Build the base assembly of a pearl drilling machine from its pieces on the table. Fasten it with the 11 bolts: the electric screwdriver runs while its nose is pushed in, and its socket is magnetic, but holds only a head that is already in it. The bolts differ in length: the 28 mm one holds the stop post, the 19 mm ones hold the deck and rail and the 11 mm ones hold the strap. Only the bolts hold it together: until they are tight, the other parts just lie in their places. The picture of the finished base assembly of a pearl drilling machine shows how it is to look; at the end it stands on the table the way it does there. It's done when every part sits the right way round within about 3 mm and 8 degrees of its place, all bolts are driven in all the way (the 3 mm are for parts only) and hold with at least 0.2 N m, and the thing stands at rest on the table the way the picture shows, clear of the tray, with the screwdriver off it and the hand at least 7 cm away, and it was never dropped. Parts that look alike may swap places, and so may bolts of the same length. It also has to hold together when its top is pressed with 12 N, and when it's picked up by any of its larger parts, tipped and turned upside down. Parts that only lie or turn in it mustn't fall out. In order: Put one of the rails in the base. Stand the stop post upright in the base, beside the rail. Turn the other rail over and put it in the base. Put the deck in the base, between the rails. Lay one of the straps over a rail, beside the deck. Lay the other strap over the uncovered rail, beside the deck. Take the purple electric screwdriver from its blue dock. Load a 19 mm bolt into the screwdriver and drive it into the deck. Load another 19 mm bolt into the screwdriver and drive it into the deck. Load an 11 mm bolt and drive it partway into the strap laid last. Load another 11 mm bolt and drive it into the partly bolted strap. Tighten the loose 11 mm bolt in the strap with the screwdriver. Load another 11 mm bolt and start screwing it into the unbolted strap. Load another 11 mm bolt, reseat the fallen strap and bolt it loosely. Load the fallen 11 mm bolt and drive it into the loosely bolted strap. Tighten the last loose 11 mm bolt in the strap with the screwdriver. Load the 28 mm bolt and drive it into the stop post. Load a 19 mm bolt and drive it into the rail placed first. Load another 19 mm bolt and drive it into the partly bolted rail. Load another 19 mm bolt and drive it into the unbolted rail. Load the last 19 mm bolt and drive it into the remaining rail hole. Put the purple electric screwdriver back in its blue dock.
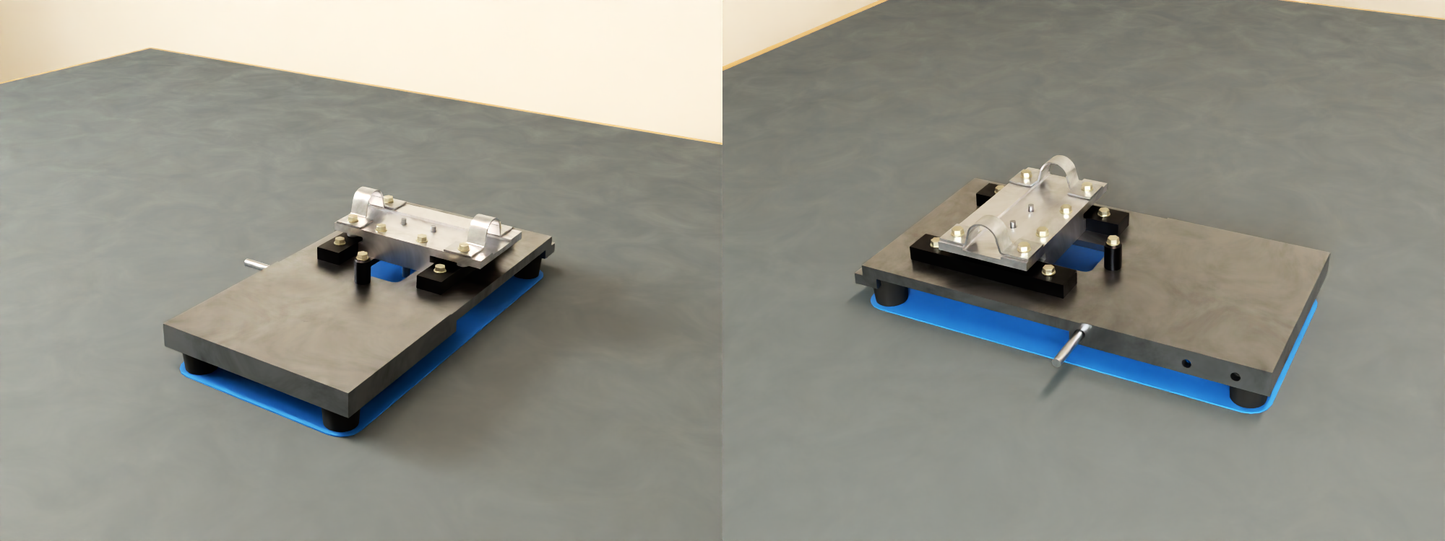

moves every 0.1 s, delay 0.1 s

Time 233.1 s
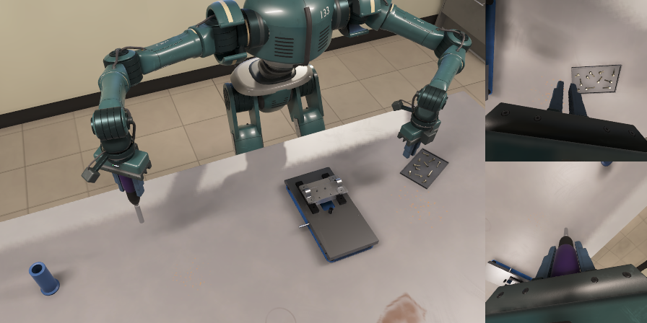C549 R435710405500600500406500533035e424675477 L628750470500600499585501553011e662698537

L540511511500487500500
L532515509500490500500
L522516506500493500500
L512514503500496500500
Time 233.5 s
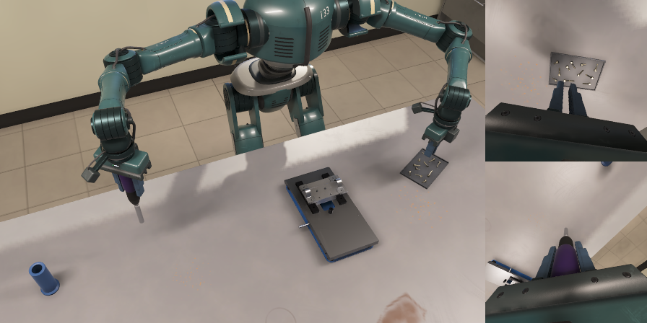C549 R435710405500600500406500533035e424675477 L645754474499600499573501568011e666698547

L505511501
hold
hold
hold
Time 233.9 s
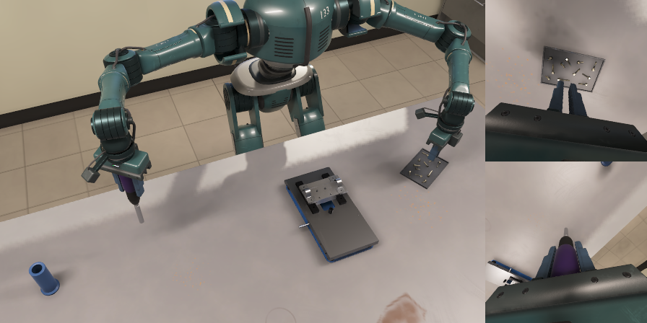C549 R435710405500600500406500533035e424675477 L649759475499600499570501571011e666699548

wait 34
L501500500500499500500
L501501501500492500500
L502501502500482500500
L502502503500471500500
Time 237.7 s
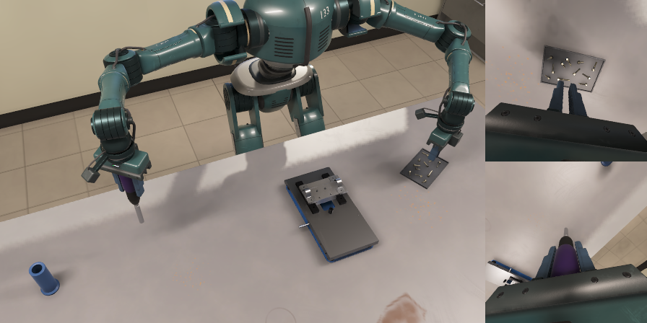C549 R435710405500600500406500533035e424675477 L649759475499600499567501574011e666699548

L502503504500462500500
L502503504500457500500
L503502504500456500500
L503502504500456500500
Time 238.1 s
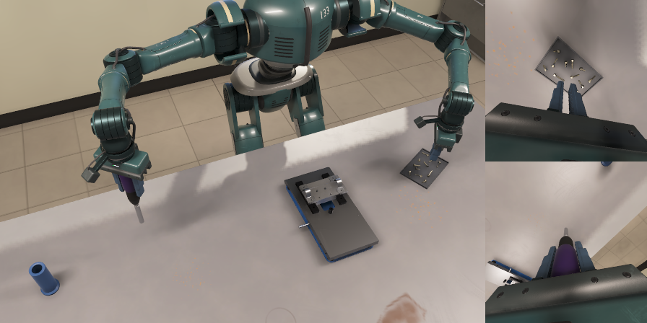C549 R435710405500600500406500533035e424675477 L649760476500600499521501598011e666700550

L502503504500456500500
L502503503500456500500
L502503503500456501500
L502503503500455500500
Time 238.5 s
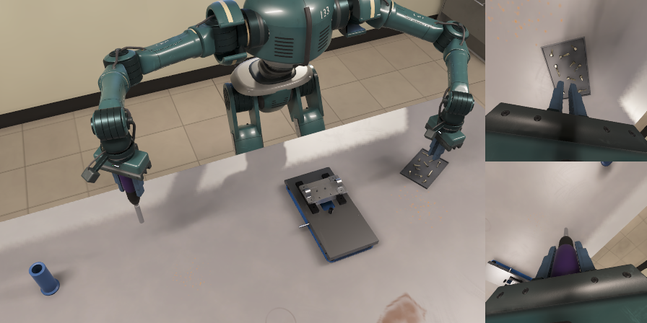C549 R435710405500600500406500533035e424675477 L650761478500600500456500590011e666701551

L502503503500456500500
L501503503500456500500
L501503503500456500500
L501503503500456500500
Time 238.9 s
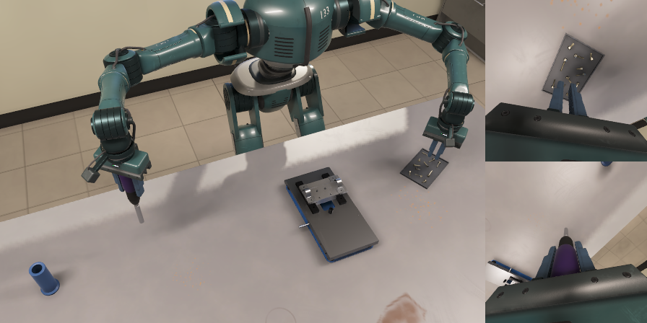C549 R435710405500600500406500533035e424675477 L651762479499600500410499543011e666703553

L501503503500456500500e501499503
L501503503500456500500
L502503503500456500500
L502503503500456500500
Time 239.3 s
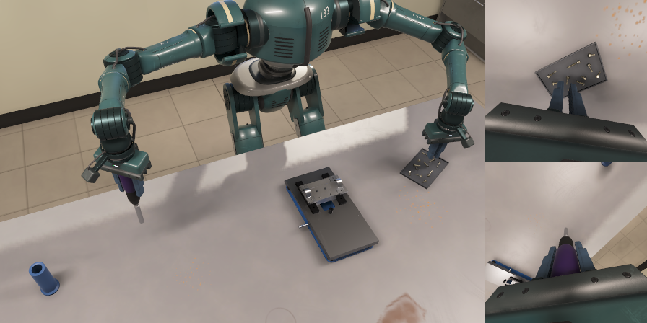C549 R435710405500600500406500533035e424675477 L651764480499600500402499479011e666703554

L502502503500455500500
L502503503500456500500
L502503503500456500500
L502504503500456500500
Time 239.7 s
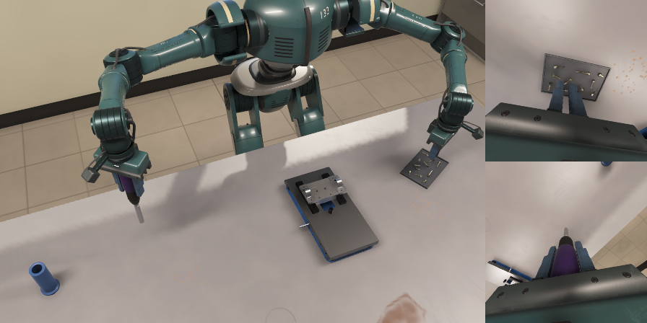C549 R435710405500600500406500533035e424675477 L652765482499600500436499423011e666704556

L501504503500456500500
L501504503500456500500
L502504502500456500500
L501505502501459500500
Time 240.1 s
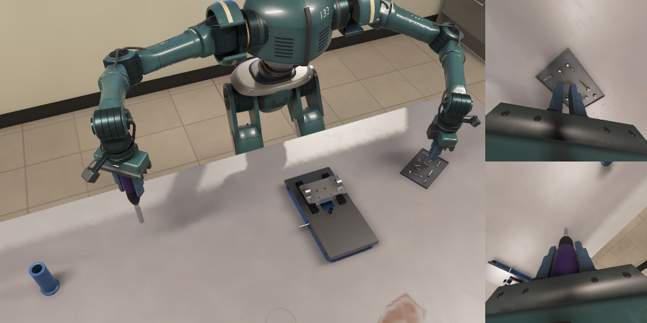C549 R435710405500600500406500533035e424675477 L653767483499600500497500400011e665706557

L500505502500465500500
L500507501500476500500
L501508500500487500500
L501506500500495500500
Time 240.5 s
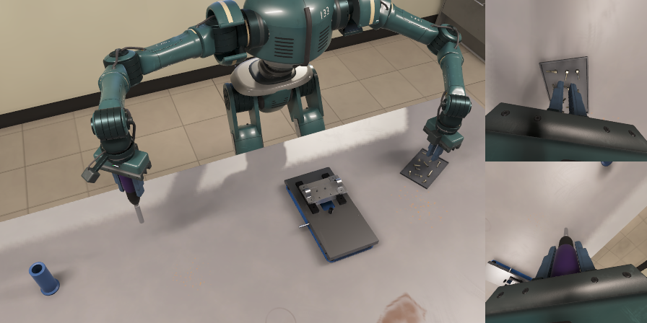C549 R435710405500600500406500533035e424675477 L653769483499600500547500412011e665708558

hold
hold
hold
hold
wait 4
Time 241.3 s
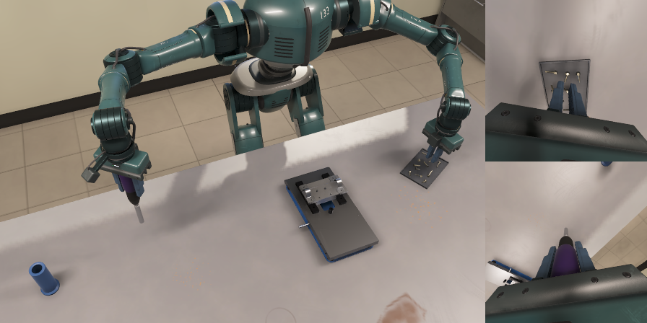C549 R435710405500600500406500533035e424675477 L653771483499600500550500414011e664708558

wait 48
L501502501
L502503502
L503504503
L503504503
L502505502
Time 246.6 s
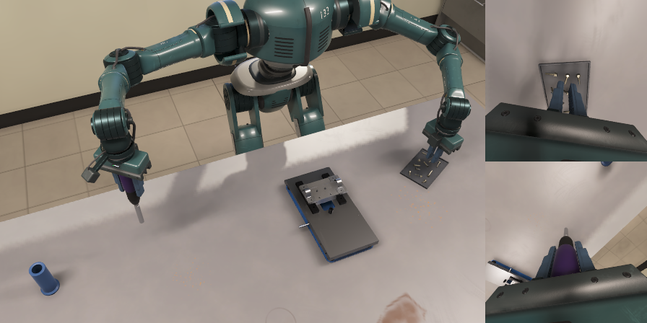C549 R435710405500600500406500533035e424675477 L654772484499600500550500414011e664709558

L501505501
L500505500
L500505500
L500505500
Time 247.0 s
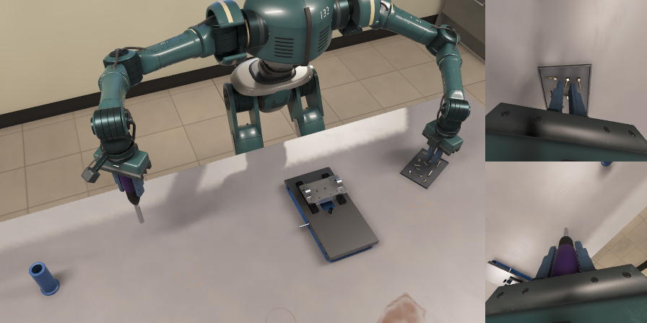C549 R435710405500600500406500533035e424675477 L655774485499600500550500414011e664709559

L500505501
L500505500
L501504500
L500500500
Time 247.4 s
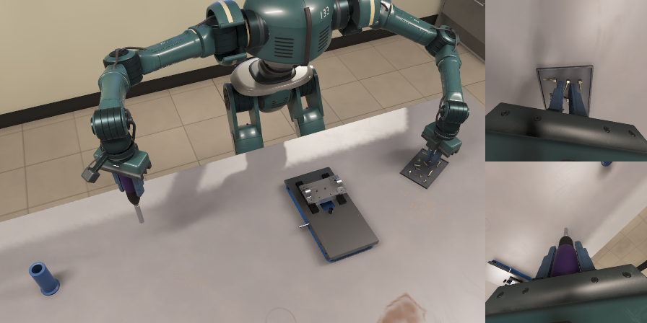C549 R435710405500600500406500533035e424675477 L655776485499600500550500414011e664710559

hold
hold
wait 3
L500500500500500500489
hold
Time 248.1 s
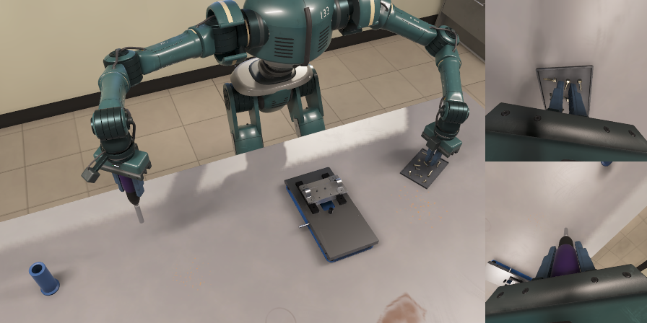C549 R435710405500600500406500533035e424675477 L655776485499600500550500414011e664710559

hold
hold
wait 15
R501499501
R509498504500499500500
